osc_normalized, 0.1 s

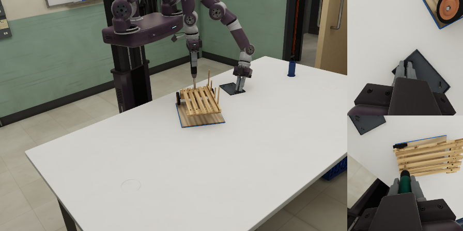R 332 -20 235, 1 1 -100, 70 -72 0, 30. L 464 222 20, 3 -50 -87, -100 -7 0, 9. Base. Camera 1249 -1344 794, -56 68 -47, 80 60 -8

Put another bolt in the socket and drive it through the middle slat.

[0.000, 0.000, -0.004, 0.000, 0.000, 0.000, 0.54, 0.000, 0.000, 0.000, 0.000, 0.000, 0.000, 0.80, 0.000, 0.000, 0.000]
